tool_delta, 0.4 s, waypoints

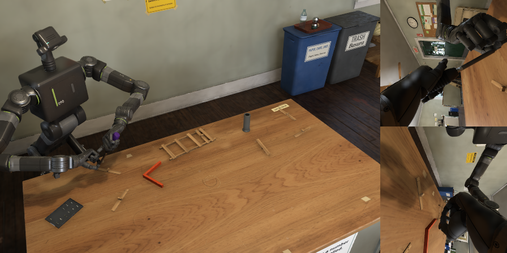R -494 1123 1224, 75 65 10, -7 -8 99, 0, tips 18 40 106, 19 52 108, 7 45 62, -10 43 56, -22 42 51. L -393 1007 1174, 32 56 -76, 74 36 57, 0, tips 63 -97 79, 21 -37 84, 5 -30 72, -10 -28 66, -29 -45 75. Base. Camera 2001, -3 59 80, 100 5 0

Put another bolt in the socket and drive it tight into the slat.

R500500500t502514492i504484486m500500500r500500500l500500500 L500498498500500500500t501501501i500500497m500498497r499498497l500500499 B500500500
